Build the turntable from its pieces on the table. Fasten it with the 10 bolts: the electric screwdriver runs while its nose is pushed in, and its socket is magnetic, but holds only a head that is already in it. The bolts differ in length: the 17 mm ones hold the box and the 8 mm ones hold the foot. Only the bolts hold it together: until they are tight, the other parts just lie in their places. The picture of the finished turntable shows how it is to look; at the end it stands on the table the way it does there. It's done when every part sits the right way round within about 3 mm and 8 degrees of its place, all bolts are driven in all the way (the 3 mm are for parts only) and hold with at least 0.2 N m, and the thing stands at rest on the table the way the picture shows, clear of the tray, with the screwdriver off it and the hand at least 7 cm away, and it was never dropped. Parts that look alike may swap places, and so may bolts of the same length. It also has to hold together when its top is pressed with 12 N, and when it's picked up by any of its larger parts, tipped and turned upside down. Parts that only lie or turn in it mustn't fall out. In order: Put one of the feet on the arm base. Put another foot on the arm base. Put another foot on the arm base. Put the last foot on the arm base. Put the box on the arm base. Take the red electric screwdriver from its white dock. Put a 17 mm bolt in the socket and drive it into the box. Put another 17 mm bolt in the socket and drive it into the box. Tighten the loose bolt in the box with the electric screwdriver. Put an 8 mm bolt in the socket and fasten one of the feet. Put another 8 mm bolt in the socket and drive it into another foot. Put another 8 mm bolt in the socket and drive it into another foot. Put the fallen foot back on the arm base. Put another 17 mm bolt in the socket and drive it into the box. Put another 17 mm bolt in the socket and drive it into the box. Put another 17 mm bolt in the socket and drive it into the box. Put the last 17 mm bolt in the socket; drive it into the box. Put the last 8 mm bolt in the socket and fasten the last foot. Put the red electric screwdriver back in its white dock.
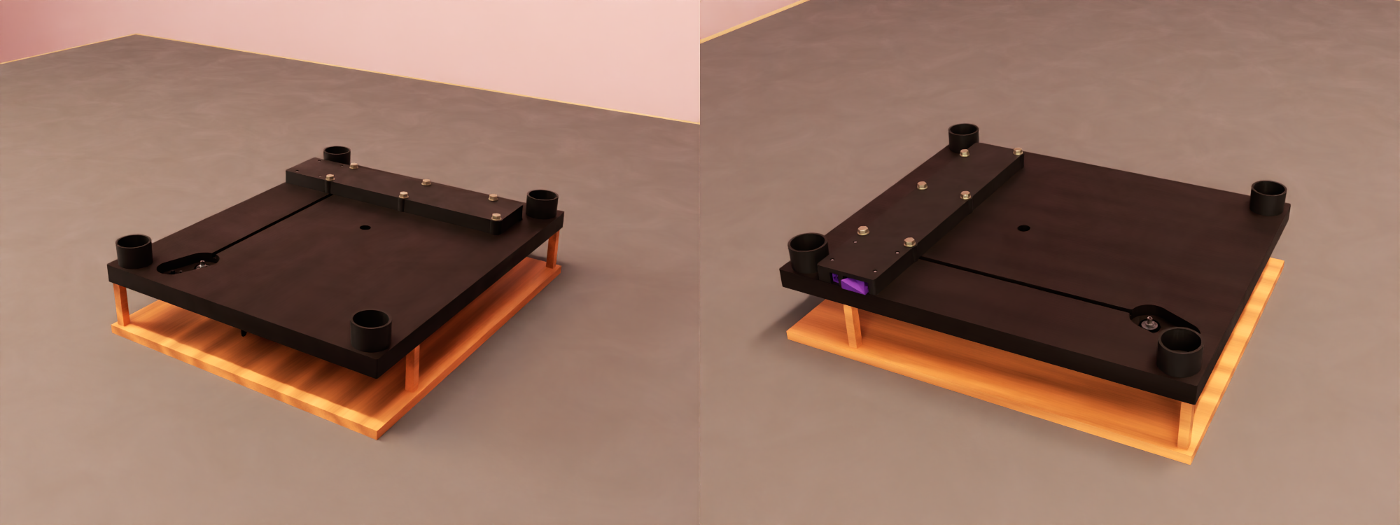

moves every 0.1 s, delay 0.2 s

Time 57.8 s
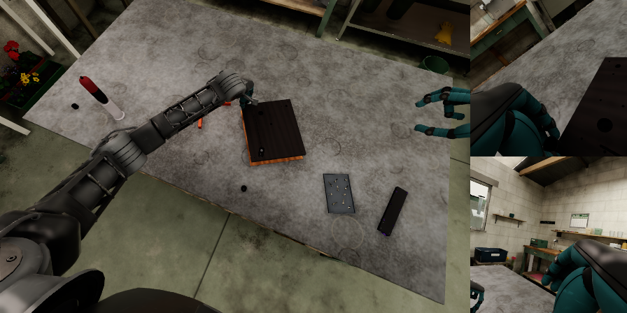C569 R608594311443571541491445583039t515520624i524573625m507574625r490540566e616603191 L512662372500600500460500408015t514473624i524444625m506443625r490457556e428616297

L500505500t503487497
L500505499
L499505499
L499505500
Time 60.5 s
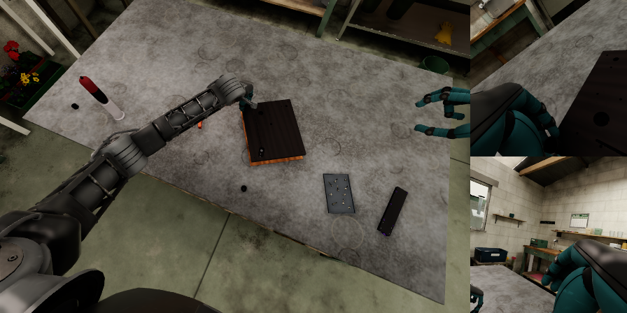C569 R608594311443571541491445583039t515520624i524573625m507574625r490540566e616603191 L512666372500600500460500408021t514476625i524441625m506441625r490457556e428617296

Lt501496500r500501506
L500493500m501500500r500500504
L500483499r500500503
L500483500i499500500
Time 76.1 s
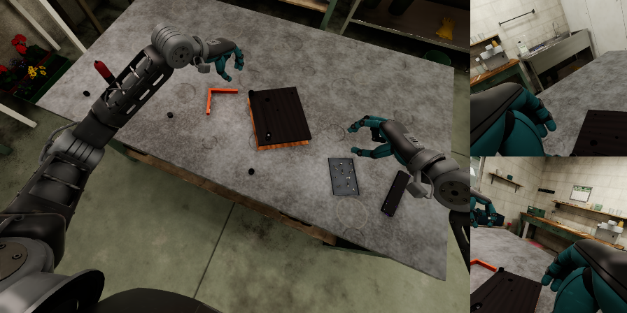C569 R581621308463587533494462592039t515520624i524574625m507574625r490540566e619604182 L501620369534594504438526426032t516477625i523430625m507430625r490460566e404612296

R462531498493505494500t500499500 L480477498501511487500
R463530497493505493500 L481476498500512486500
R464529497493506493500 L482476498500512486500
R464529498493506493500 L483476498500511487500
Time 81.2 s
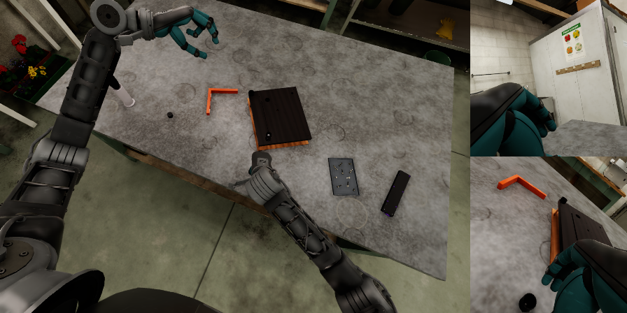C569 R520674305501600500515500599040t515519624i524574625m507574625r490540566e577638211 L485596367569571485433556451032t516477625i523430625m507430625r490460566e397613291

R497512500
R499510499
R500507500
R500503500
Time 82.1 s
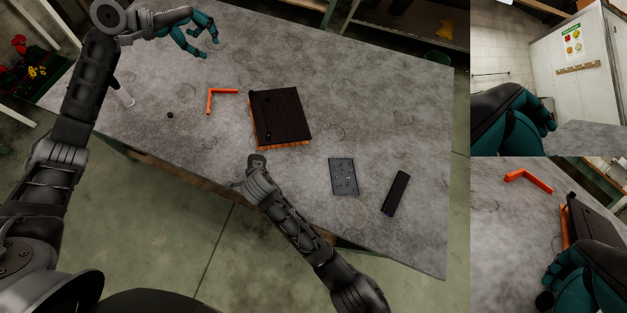C569 R518681305501600500515500599040t515519624i524574625m507574625r490540566e574638212 L485596367569571485433556451032t516477625i523430625m507430625r490460566e397613291

Rt500504500i500495500m500495500
Ri500495500m500495500
Rt500504500i500495500m500495500
Rt500504500i500495500m500495500
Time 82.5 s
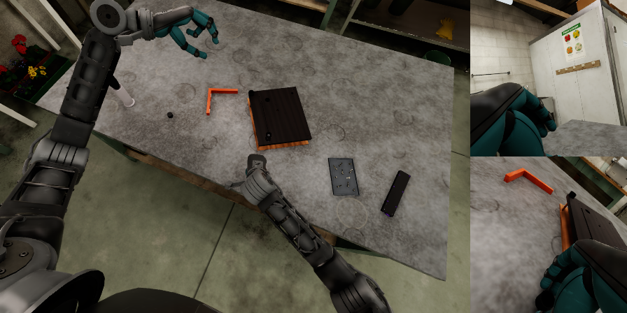C569 R518681305501600500515500599028t515524624i524567625m507566625r490540566e574638212 L485596367569571485433556451032t516477625i523430625m507430625r490460566e397613291

Rt500505500i500495500m500495500
Rt500505500i500495500m500495500
Rt500505500i500495500m500497500
Rt500501500m499500500
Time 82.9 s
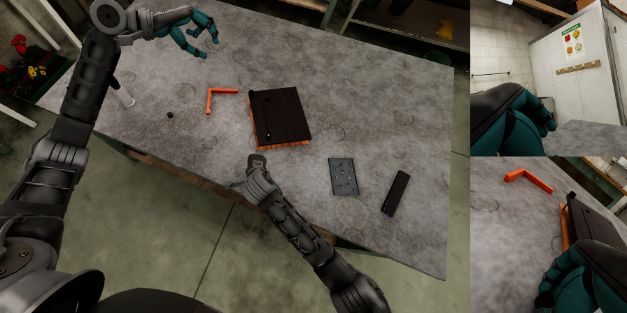C569 R518681305501600500515500599019t515527625i524561626m507561625r490540566e574638212 L485596367569571485433556451032t516477625i523430625m507430625r490460566e397613291

Rt500507498i499498499m499497498
Rt501513496i499496498m499494497r500500497
Rt501517495i498494497m500493497
Ri498493497r500500497
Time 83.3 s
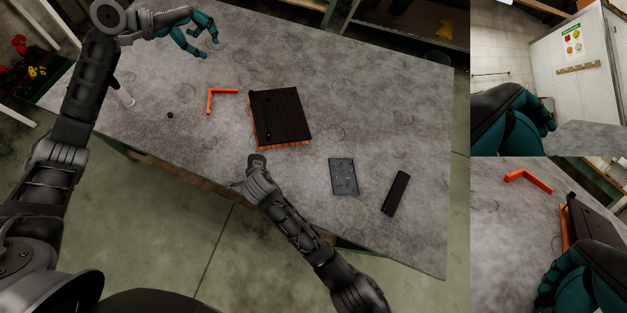C569 R518681305501600500515500599017t515528625i524559626m506559625r490540565e574638212 L485596367569571485433556451032t516477625i523430625m507430625r490460566e397613291

Ri498492497m500493497r500500497
hold
Ri499492498r500500497
Rr500501497
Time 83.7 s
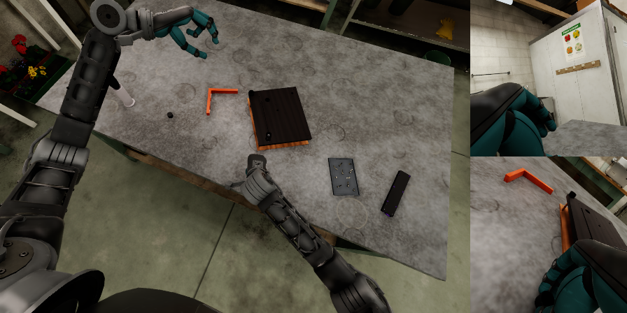C569 R518681305501600500515500599015t515530624i523560625m506559625r490540561e574638212 L485596367569571485433556451032t516477625i523430625m507430625r490460566e397613291

hold
Rr500501498
Rr500501498
hold
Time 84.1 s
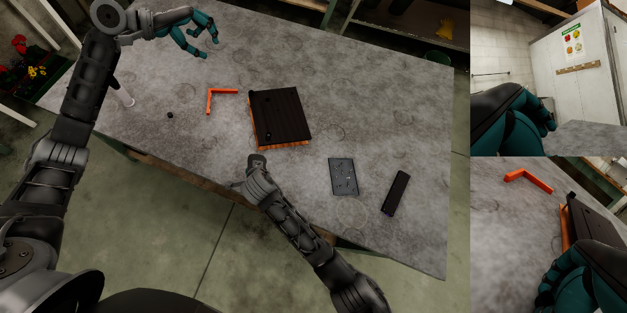C569 R518681305501600500515500599015t515530624i524559626m506559625r490542557e574638212 L485596367569571485433556451032t516477625i523430625m507430625r490460566e397613291

Rr500501499
hold
hold
hold
Rt500514496
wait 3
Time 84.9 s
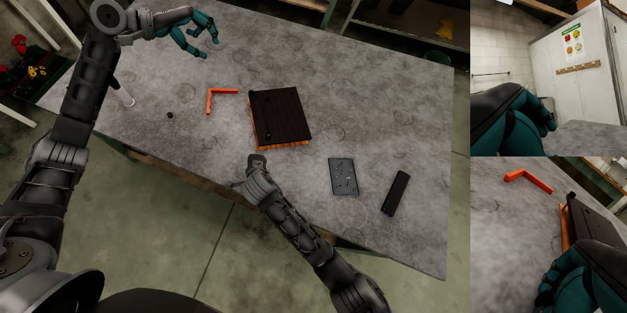C569 R518681305501600500515500599015t515530624i524559626m506559625r490543556e574638212 L485596367569571485433556451032t516477625i523430625m507430625r490460566e397613291

hold
hold
hold
hold
hold
Rt501514496
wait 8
R500500500
R500493500m500493498
R500482499i498492497
R501470500t502514496
R502460501
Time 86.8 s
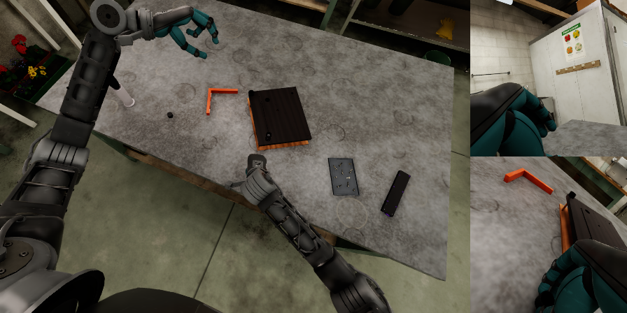C569 R518680305501600500515500599015t515530624i524559626m506559625r490543556e574638212 L485596366569571485433556451032t516477625i523430625m507430625r490460566e397613291

R502456505500499500500i499492497e504491515
R502456509500498500500
R505463517500495500500t501515496
R508471525499493500500
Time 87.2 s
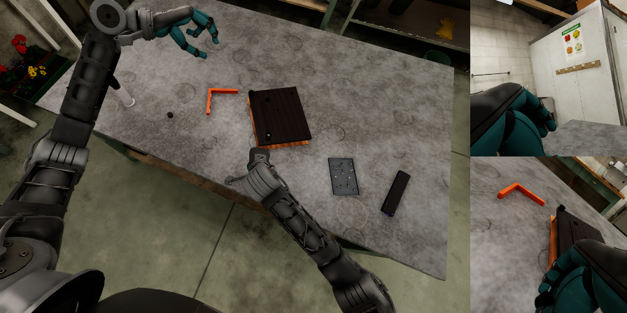C569 R519665306500600500515500599015t515529624i523559625m506559626r490543556e576636216 L485596366569571485433556451032t516477625i523430625m507430625r490460566e397613291

R512482533499491500500
R514493539500489500500
R514504539500489500500
R514513536500490500500
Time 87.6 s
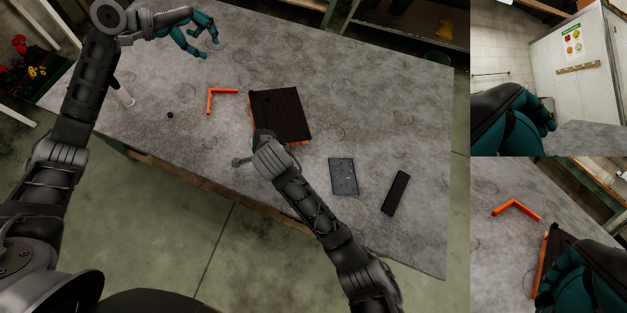C569 R522652316501600499505501600015t515529624i524559625m506559626r490543556e577631225 L485597367569571485433556451032t516477625i523430625m507430625r490460566e397613291

R511521527501493501500
R506525515501496501500
R501525505m499493497
R499520501
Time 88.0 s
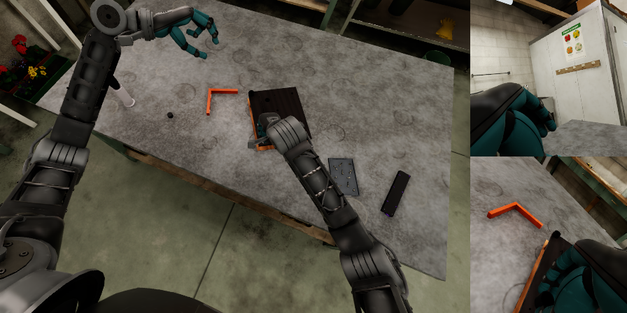C569 R528657331501600499491501600015t515529624i524559625m506559626r490543556e577626231 L485597367569571485433556451032t516477625i523430625m507430625r490460566e397613291

R500512501
hold
hold
hold
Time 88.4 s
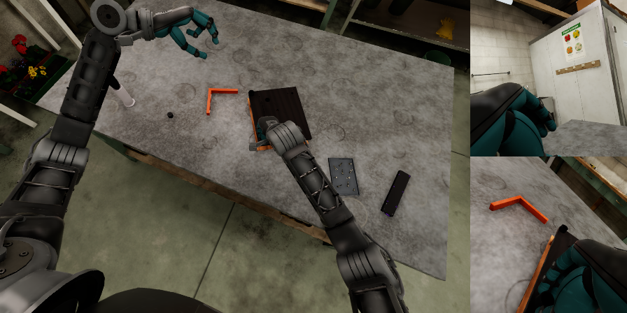C569 R528665333500600499490501599015t515529624i524559625m506559626r490543556e576627230 L485597367569571485433556451032t516477625i523430625m507430625r490460566e397613291

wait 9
Rt500514496
hold
hold
Rt501514496
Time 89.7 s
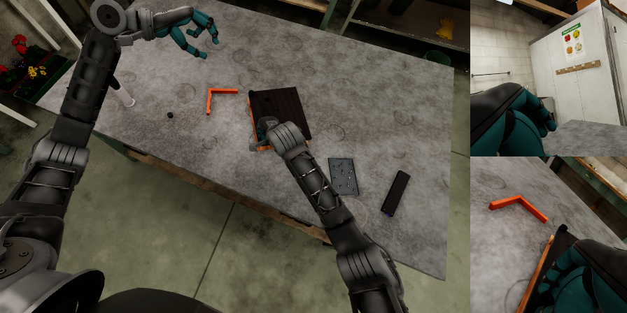C569 R528665333500600500490500599015t515529624i524559625m506559626r490543556e576628230 L485597367569571485433556451032t516477625i523430625m507430625r490460566e397613291

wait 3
Rm500493496
hold
hold
Rm500493497
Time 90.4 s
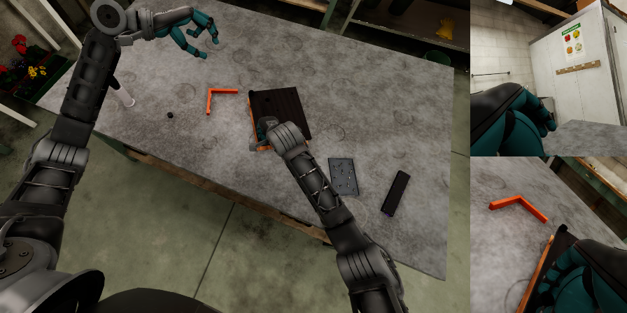C569 R528665333500600500490500599015t515529624i524559625m506559625r490543556e576628230 L485597367569571485433556451032t516477625i523430625m507430625r490460566e397613291

hold
hold
Rt502515496
R499501500
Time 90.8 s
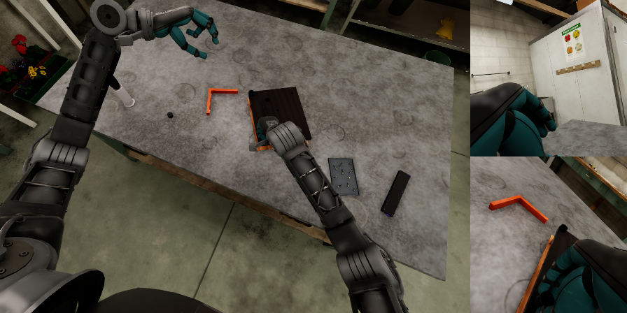C569 R528665333500600500490500599015t514529624i524559625m506559625r490543556e576628230 L485597367569571485433556451032t516477625i523430625m507430625r490460566e397613291

R499503499
R499504498
R500505498
R501505499i498492497e503499500
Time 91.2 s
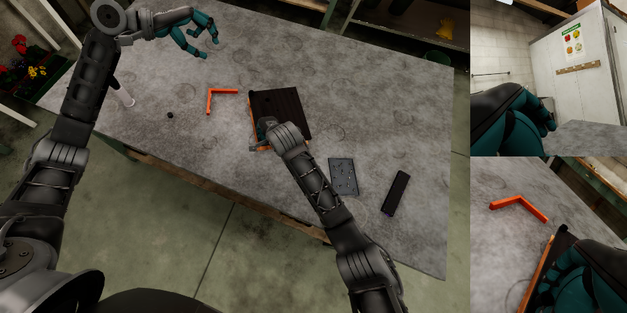C569 R528666332500600500490500599015t515529624i524559625m506559625r490543556e576628230 L485597367569571485433556451032t516477625i523430625m507430625r490460566e397613291

R501505500
R501503500
R500502500
R500502500
